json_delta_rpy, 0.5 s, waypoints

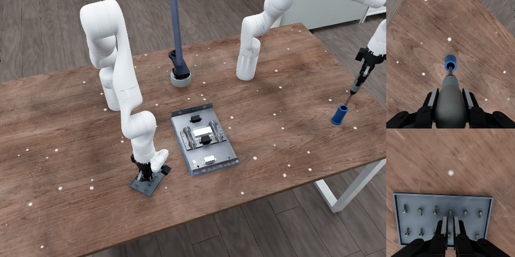R 506 -287 39, 0 0 -100, 71 -70 0, 7. L 478 594 260, 0 0 -100, 64 -77 0, 34. Camera 1131 -337 1096, -58 21 -78, 32 95 1

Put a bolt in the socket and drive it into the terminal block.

{"right": {"position": {"x": -0.5, "y": 0.4, "z": -9.9}, "grip": 0.10}, "left": {"position": {"x": 0.0, "y": 0.0, "z": 0.9}, "grip": 0.00}}
